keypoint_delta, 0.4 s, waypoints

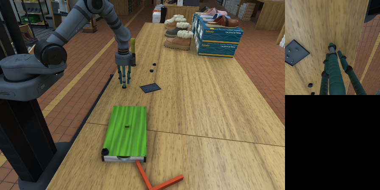R -104 575 968, 0 100 -1, -84 -1 -54, 38. Base. Camera 610, 1 57 82, 100 -2 0

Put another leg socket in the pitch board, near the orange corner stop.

R497517495501499503501500503
